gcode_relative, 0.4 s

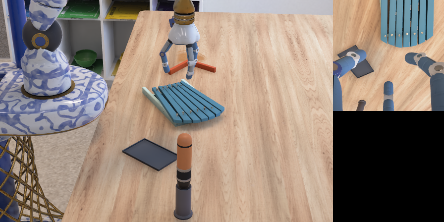R 464 59 210, 0 1 -100, 100 -8 0, 69, tips 0 -50 149, 34 20 149, -34 20 149. Base. Camera 531 -1468 903, -7 87 -48, 100 8 0

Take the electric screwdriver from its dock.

G91 G1 X4.1 Y-68.2 Z49.4 A0.2 B-0.3 C0.8 S79.8
M100 (thumb) 0.0 -3.7 -1.7
M100 (index) 13.2 8.1 -0.7
M100 (middle) -13.5 7.5 -0.6
